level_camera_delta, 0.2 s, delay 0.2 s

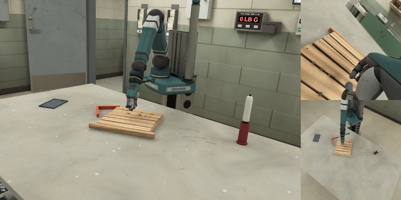R -65 450 1275, 1 100 0, -32 0 -95, 4, tips 17 33 107, 18 60 108, 7 44 74. Base. Camera 501, 2 29 96, 100 -6 0

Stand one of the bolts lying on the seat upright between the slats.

R518501495501494501499t500500501i500500500m500500500 B500500500
